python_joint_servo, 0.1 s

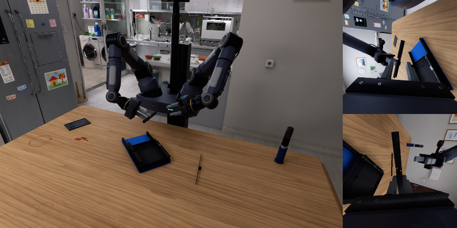R joints -12 50 -14 104 75 62 -70, 449 36 206, -4 92 -38, -22 36 91, 14. L joints 33 30 12 112 41 64 -48, 396 149 245, 1 -91 -42, 0 42 -91, 35. Torso joints 552. Base. Camera 1300 501 723, -83 -32 -46, -37 93 3
right.servo_j([-0.214, 0.877, -0.245, 1.819, 1.307, 1.077, -1.227])
right.gripper.move(0.014)
left.servo_j([0.572, 0.532, 0.210, 1.955, 0.708, 1.110, -0.838])
left.gripper.move(0.035)
torso.move(0.552)
base.move(0.000, 0.000, 0.000)

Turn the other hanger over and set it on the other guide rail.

right.servo_j([-0.466, 0.873, -0.322, 1.782, 1.171, 0.806, -1.111])
right.gripper.move(0.000)
left.servo_j([0.493, 0.390, 0.113, 1.894, 0.476, 1.105, -0.652])
